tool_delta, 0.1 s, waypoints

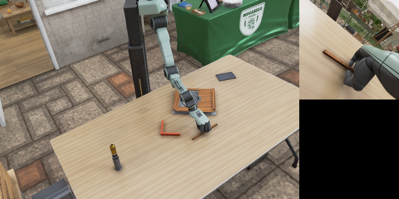R 237 1319 1260, 6 99 -9, 56 -10 -82, 8, tips 22 37 129, 23 76 131, 8 52 90, -14 48 80. Base. Camera 1331, -6 63 78, 100 10 0

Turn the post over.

R500503508500500500499t500500500i499500500m501500499r500500500 B500500499
